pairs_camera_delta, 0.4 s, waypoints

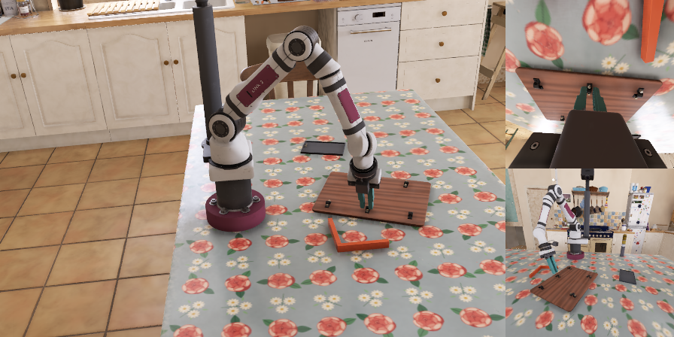R 314 98 1466, 21 64 74, -93 -10 35, 11. Camera 819, -7 -89 -46

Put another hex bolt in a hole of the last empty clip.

position x=+7 y=-11 z=+9 rotation rx=-1.0 ry=-5.7 rz=-5.4
